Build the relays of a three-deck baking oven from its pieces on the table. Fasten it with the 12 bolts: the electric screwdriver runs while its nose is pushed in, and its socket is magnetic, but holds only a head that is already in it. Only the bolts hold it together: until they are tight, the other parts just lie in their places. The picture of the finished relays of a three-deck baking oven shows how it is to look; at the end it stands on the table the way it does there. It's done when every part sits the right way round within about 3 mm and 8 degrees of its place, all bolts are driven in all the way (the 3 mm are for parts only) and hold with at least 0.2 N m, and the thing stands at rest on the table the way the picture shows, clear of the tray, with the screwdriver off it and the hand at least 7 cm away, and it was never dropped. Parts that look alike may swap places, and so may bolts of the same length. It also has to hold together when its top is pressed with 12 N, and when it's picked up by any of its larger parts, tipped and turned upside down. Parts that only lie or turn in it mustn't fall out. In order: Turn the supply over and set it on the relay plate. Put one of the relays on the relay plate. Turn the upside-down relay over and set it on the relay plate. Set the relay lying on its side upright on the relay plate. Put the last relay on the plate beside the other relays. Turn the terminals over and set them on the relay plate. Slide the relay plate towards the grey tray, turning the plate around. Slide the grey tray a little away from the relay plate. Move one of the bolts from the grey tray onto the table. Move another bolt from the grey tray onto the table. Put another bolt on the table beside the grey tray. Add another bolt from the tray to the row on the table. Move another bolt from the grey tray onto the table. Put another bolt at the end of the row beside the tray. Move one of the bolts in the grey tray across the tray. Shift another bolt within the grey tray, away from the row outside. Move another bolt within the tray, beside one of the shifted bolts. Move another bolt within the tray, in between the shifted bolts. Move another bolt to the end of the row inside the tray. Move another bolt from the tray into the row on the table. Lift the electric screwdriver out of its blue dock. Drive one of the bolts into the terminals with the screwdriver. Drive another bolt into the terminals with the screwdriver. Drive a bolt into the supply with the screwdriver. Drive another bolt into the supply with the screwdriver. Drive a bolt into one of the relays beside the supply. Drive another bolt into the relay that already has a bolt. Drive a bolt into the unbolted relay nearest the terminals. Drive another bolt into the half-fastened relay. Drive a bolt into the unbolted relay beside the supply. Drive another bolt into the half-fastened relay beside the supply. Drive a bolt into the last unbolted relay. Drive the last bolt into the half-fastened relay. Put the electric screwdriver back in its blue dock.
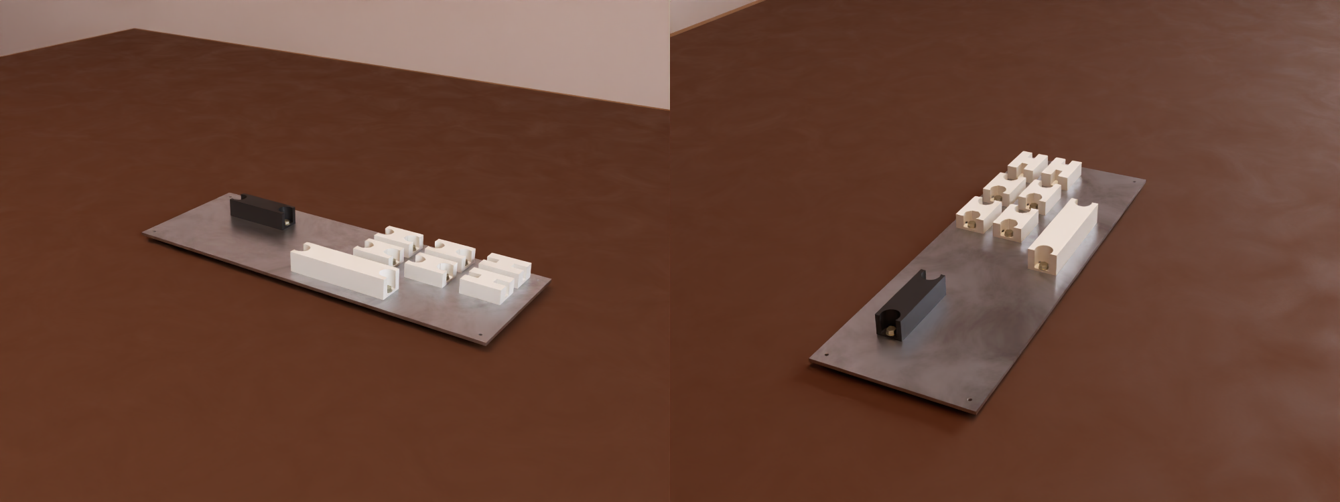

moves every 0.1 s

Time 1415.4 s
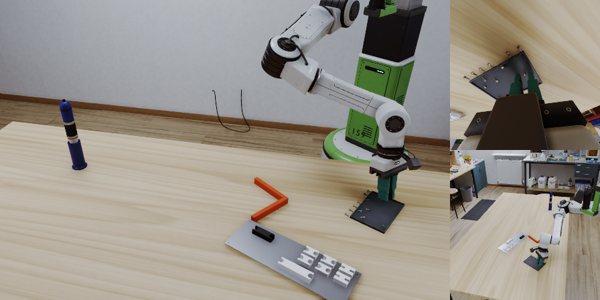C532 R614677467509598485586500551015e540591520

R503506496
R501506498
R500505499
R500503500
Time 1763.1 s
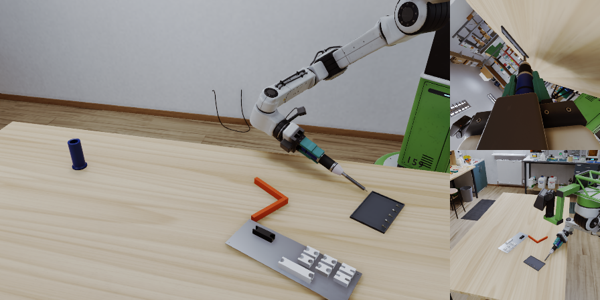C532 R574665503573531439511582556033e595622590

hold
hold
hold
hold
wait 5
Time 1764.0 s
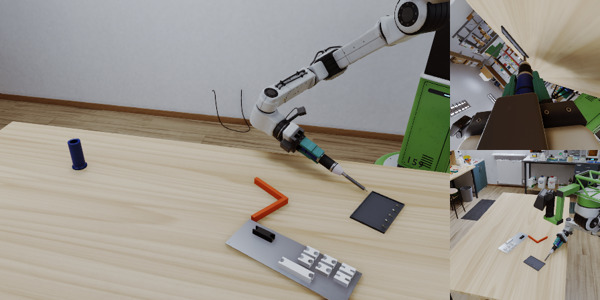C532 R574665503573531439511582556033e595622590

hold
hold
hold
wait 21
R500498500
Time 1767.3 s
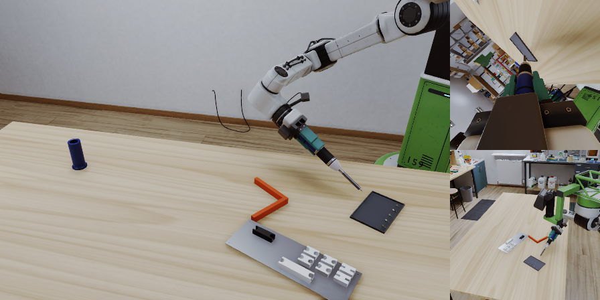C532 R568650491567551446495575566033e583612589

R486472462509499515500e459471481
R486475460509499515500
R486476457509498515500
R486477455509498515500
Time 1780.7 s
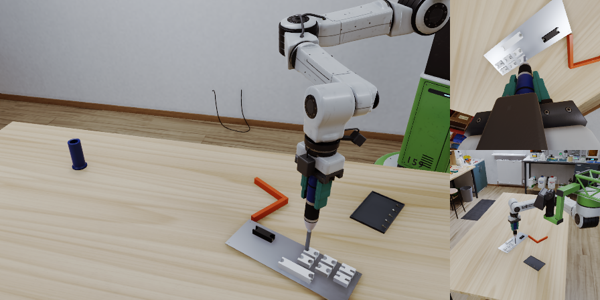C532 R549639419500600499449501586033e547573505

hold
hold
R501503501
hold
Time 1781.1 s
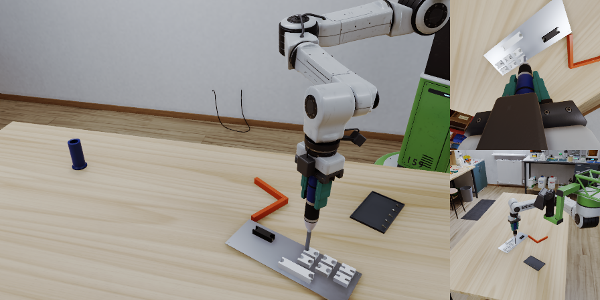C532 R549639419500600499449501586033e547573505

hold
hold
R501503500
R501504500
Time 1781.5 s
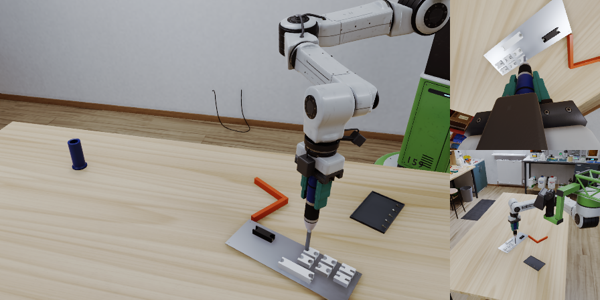C532 R549639419500600499449501586033e547573505

hold
hold
hold
R501504501
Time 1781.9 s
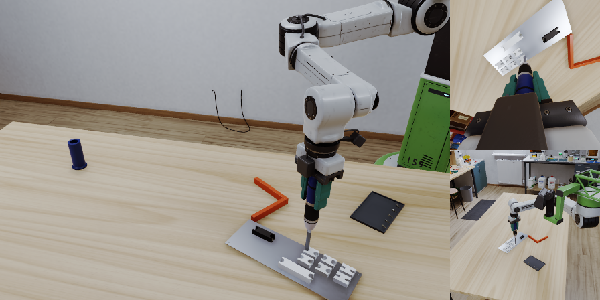C532 R549640419500600499449501586033e547573505

hold
R501503500
R501503500
hold
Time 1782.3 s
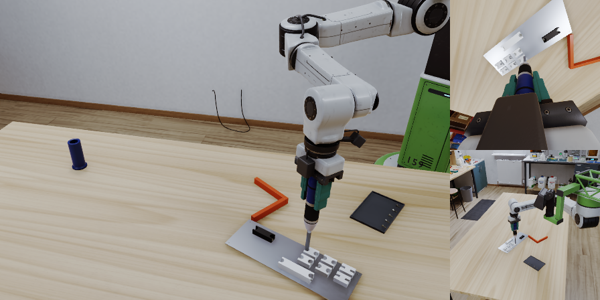C532 R549640419500600500449501586033e547573505

hold
hold
hold
hold
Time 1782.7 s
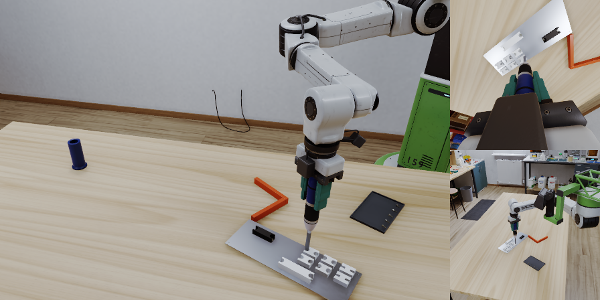C532 R549640419500600499449501586033e547573505

hold
hold
hold
hold
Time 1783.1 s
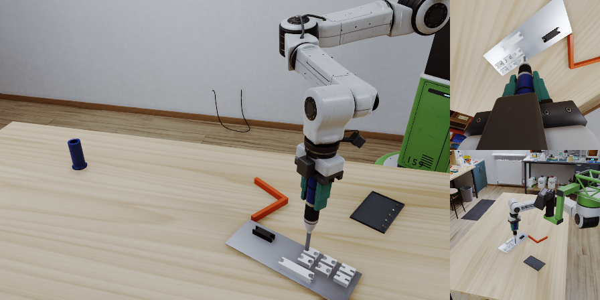C532 R549640419501600499449501586033e547573505

R501503500
hold
R501503501
R501503501
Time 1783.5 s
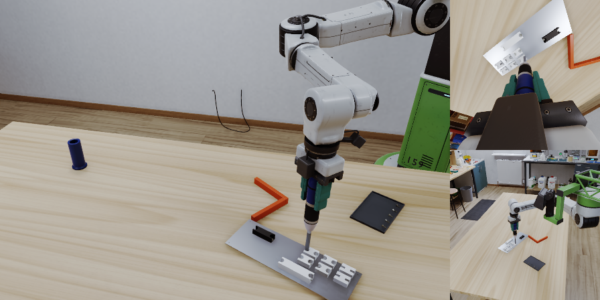C532 R549640419500600500449501586033e547573505

hold
R501504500
hold
R501503500
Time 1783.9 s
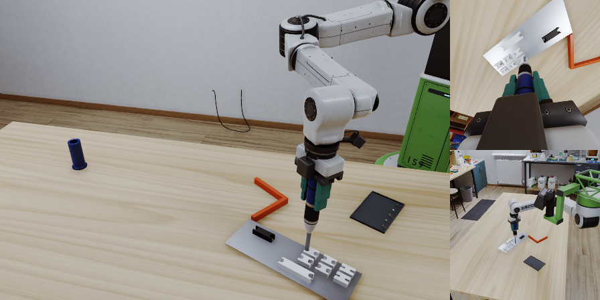C532 R549640419501600500449501586033e547574505

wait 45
R500503501
R499502502499500498500
R497501503498500496500
R494500505496500494500
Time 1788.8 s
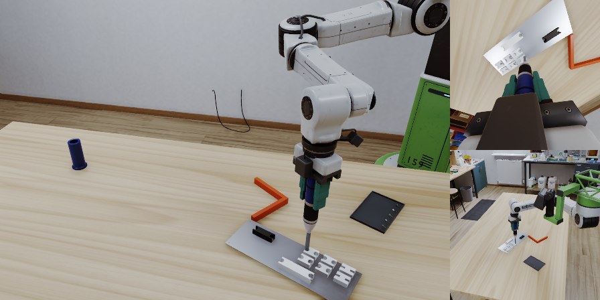C532 R548640419503600498449503586033e547574506

R491500508495500492500
R488501510493500490500
R487502511492500489500
R486502511492500489500
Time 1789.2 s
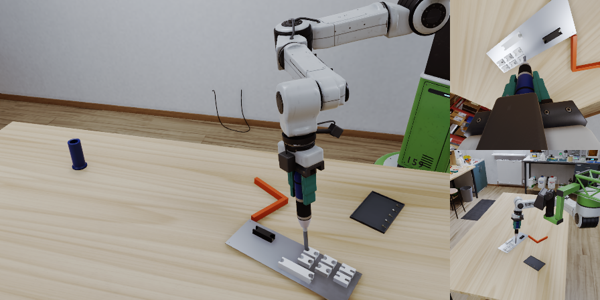C532 R543640423516598488450518585033e546578515

R486502510493500489500e499510519
R486503510493500489500
R487504510493500490500
R488504510493500490500
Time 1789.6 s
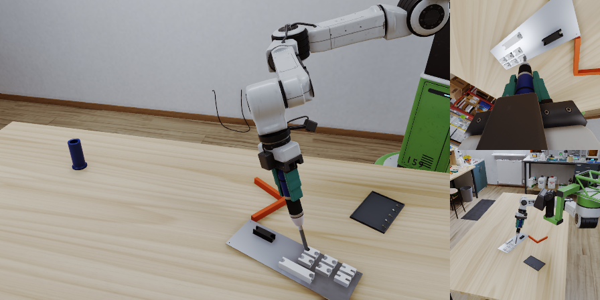C532 R537642427531593478454535582033e546584522

R489503509494500491500
R491502507495500493500
R493499506496500495500
R496493505
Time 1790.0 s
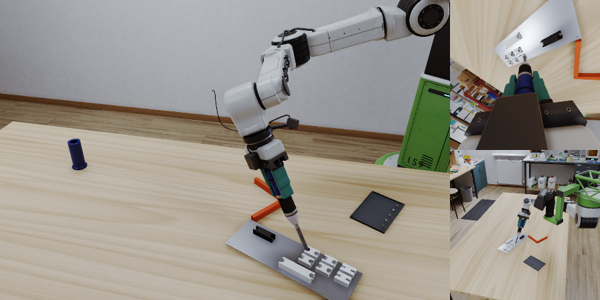C532 R534643430540587471458546578033e547588525

R500489507498501498500e499496509
R505486512497502495500
R512488519495503492500
R521492527493503489500
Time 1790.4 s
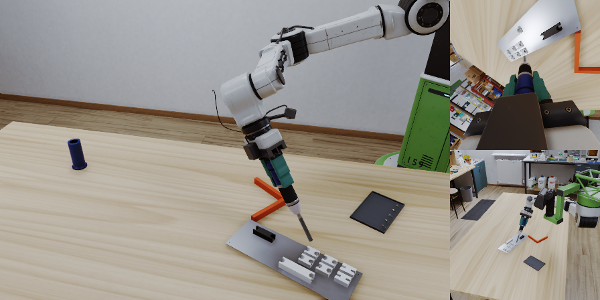C532 R535639435545582466464552577033e547589533

R528497533491504487500e512524549
R532503536490504485500
R534510537490504484500
R535516536491504484500e532540546
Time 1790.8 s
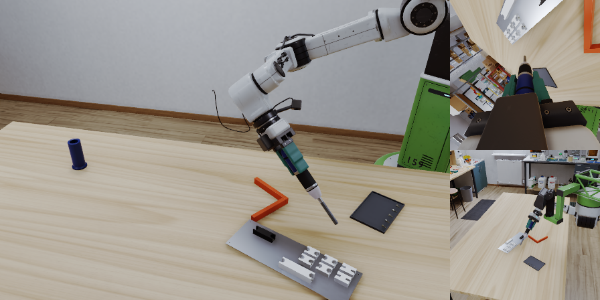C532 R548640449557566452480568571033e555602554

R536520535491504484500
R536524531491503485500
R534527527491503486500e541535526
R532530524492502486500
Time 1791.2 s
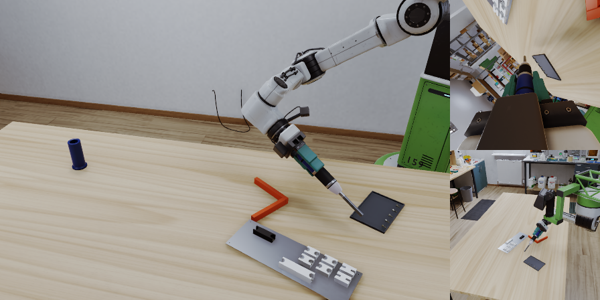C532 R563650462566546441499579561033e572618568

R527530522494502488500
R521529516495501491500
R514524510496500494500
R509519505498500496500
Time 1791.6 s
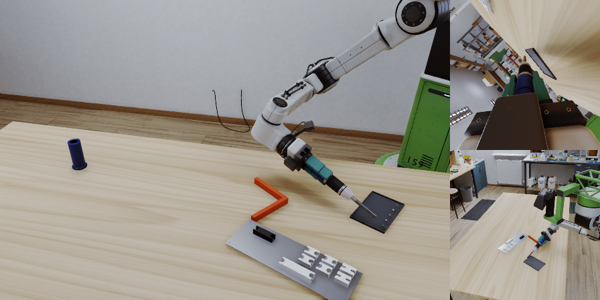C532 R572662469570532436512583555033e585628572

R505512502
R502507500
R501503500
hold
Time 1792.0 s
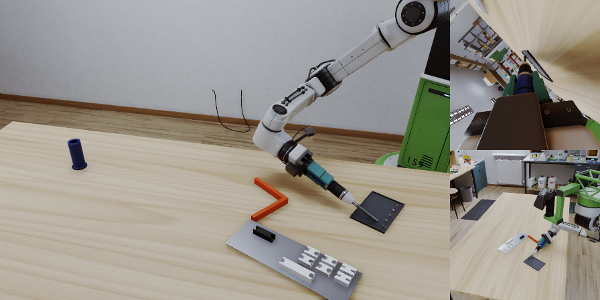C532 R573666470571531436513583555033e586629571

hold
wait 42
R501500500
R501500499
R502500498
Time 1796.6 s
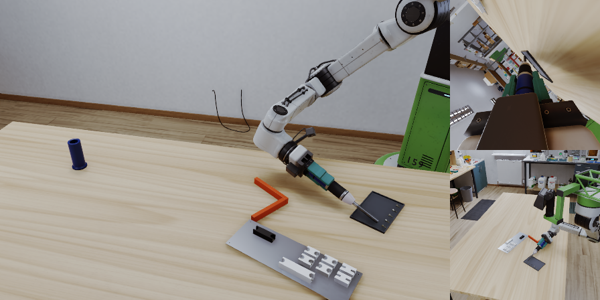C532 R574666469571531436513583555033e586629571

R503501497
R504501497
R503501497
R503500498
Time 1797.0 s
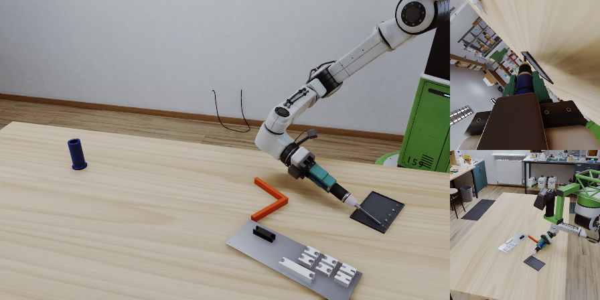C532 R575667468571531436513583555033e587630571

R503500498
R503500498
R502500498
R502500498
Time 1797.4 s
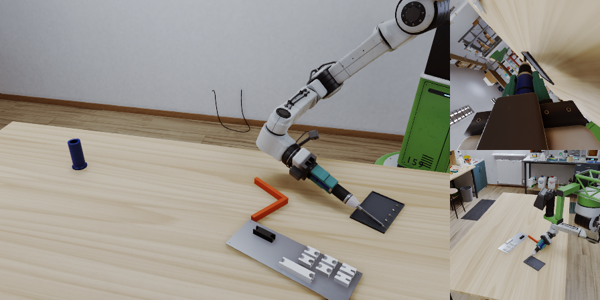C532 R576667467571531436513583554033e587631570

hold
R502499499
hold
hold
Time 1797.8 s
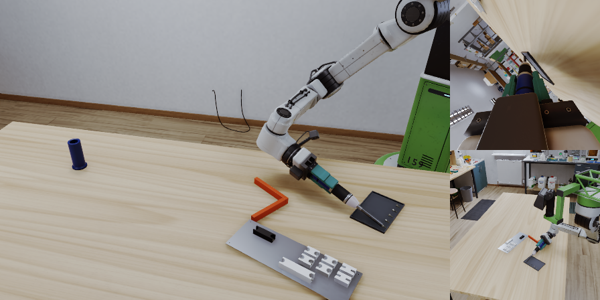C532 R576667467570531436513583554033e587631570

R502500499
hold
hold
hold
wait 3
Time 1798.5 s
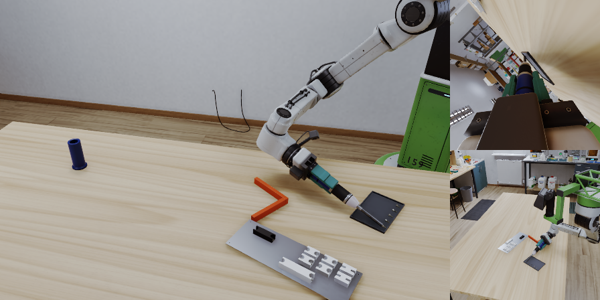C532 R576667467570531436513583554033e587631570

R500499500
R499499501
R496498504499499500500
R494498505
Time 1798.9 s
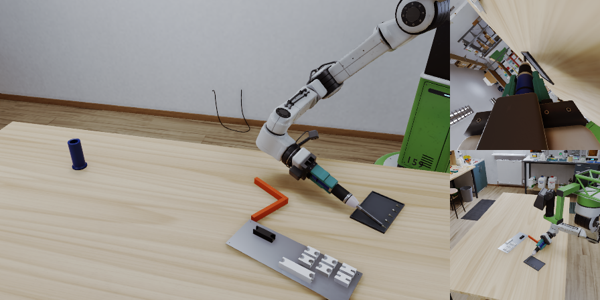C532 R575667468571531436513583554033e587631570

R494498504499499500500
R496499502499499500500
hold
R500499501
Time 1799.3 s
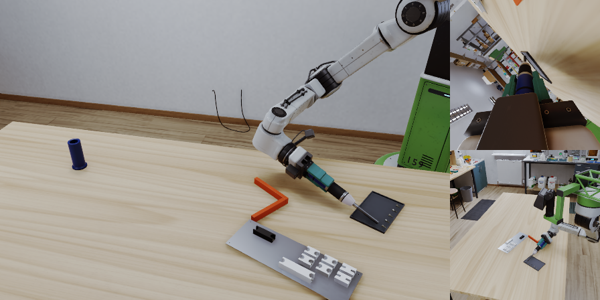C532 R573667469571530437512584554033e586630570

hold
hold
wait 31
R499499499500499500500
R496499496500496500500
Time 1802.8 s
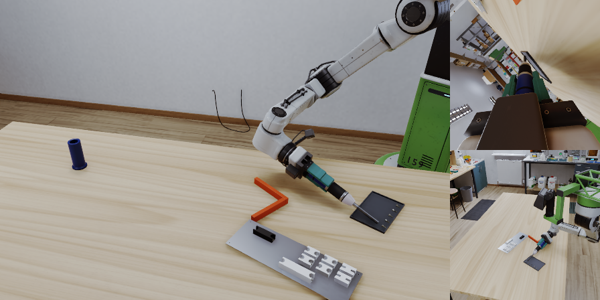C532 R573667469572531437511584554033e586630570

R494499494499495500500
R495499494499495500500
R497499496500497500500
hold
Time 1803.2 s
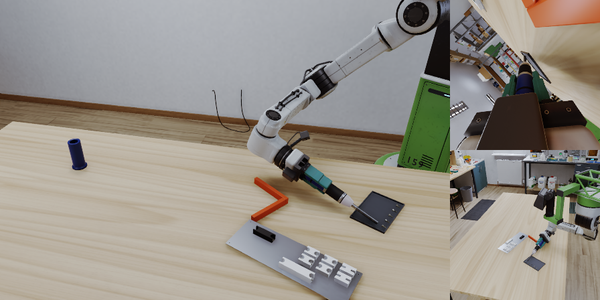C532 R571667467576531442507584554033e581629565

R499499499
hold
hold
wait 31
R502499499
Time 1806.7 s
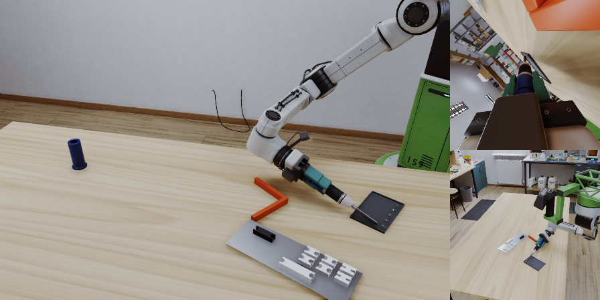C532 R571667467576531442507584554033e580629565

R503499498
R504500498
R504500498
R504500498
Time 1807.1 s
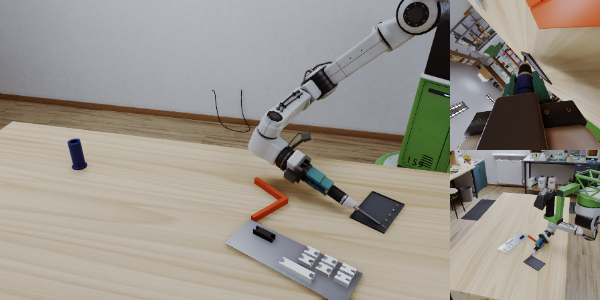C532 R573667466576531442507584554033e581629564

R503499497
R503499498e498498500
R503499498
R502499499
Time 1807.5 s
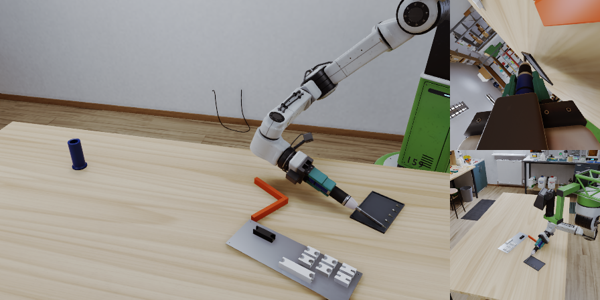C532 R574667465576531442507584554033e581629564

R501499499
hold
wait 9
R499498501
R498496502
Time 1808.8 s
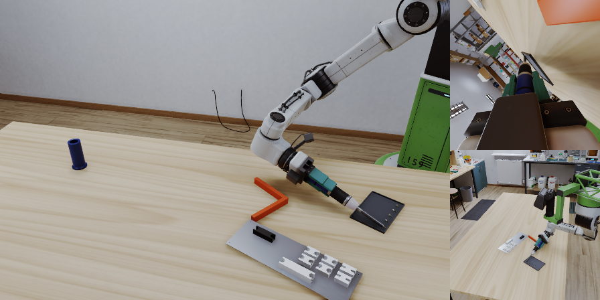C532 R574667464576531442507584554033e581629564

R496494501
R494492498
R494493495
R494495494
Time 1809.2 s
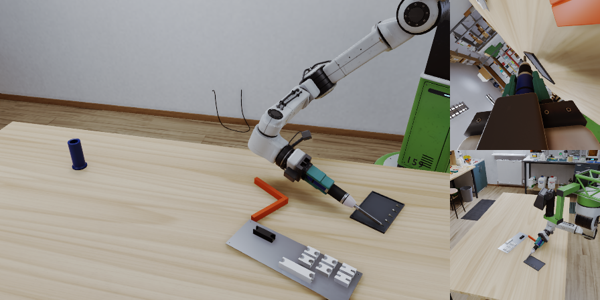C532 R572665464576531442507584554033e579628564

R496497495
hold
hold
hold
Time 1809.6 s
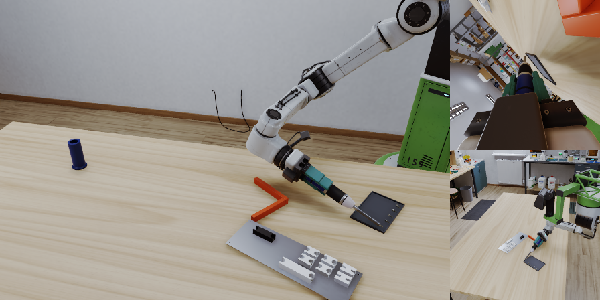C532 R571664462576531442507584554033e578627562

hold
hold
hold
hold
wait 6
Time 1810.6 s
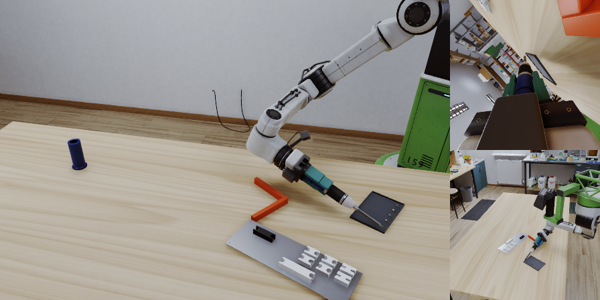C532 R571664462576531442507584554033e578627562

hold
hold
hold
hold
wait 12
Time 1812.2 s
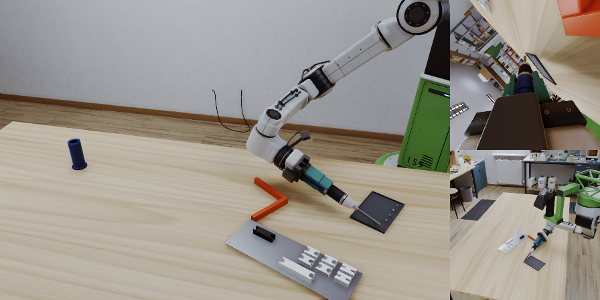C532 R571664462576531442507584554033e578627562

hold
hold
hold
hold
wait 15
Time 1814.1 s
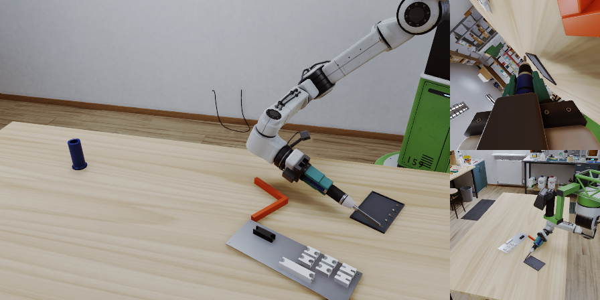C532 R571664462576531442507584554033e578627562

hold
R499498500
R499496500
R498494499500500501500
R496487496502500503500
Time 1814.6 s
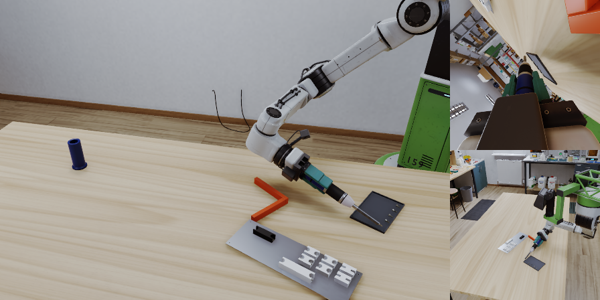C532 R570663462575532442506583555033e578627563

R493480493504500506500
R491473488506499510500
R490470484508499513500
R488468480509499515500e468466492
